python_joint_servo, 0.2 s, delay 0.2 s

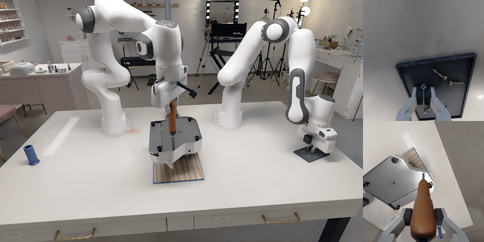R joints 11 7 25 106 -3 67 -23, 545 -15 360, 1 2 -100, 87 -50 0, 35. L joints -47 27 0 139 -1 13 -125, 385 708 15, 0 0 -100, 98 19 0, 2. Camera 1289 -27 695, -88 6 -47, 7 100 -2
right.servo_j([0.193, 0.128, 0.445, 1.852, -0.049, 1.162, -0.393])
right.gripper.move(0.035)
left.servo_j([-0.828, 0.477, 0.006, 2.432, -0.015, 0.232, -2.185])
left.gripper.move(0.002)

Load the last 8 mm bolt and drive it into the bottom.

right.servo_j([0.194, 0.132, 0.444, 1.859, -0.054, 1.157, -0.390])
right.gripper.move(0.025)
left.servo_j([-0.825, 0.383, 0.018, 2.466, 0.007, 0.305, -2.148])
left.gripper.move(0.005)
